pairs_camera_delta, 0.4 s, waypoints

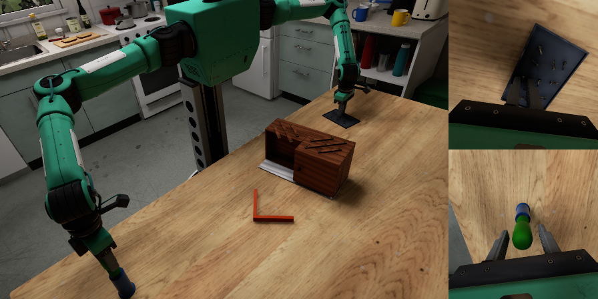R -291 270 702, 9 78 61, 75 35 -56, 54. L 575 -179 1388, 10 78 61, -70 49 -52, 12. Base. Camera 1544, -10 -78 -61

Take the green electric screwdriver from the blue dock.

R: position x=+1 y=+8 z=+8 rotation rx=-0.1 ry=+0.1 rz=+0.0 | L: position x=+1 y=+2 z=+1 rotation rx=+0.1 ry=+0.0 rz=+0.0 grip=-5 | base forward=+0 left=+0 turn_left=+0.0
